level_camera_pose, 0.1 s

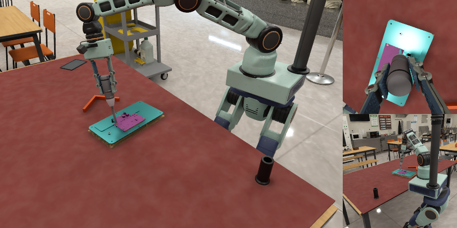R -254 486 904, 14 97 -22, -98 17 12, 36. Base. Camera 671, 0 56 83, 100 1 0
R436622476514597478402517512036 B500500500

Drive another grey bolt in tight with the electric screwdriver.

R436622476514597478402517512020
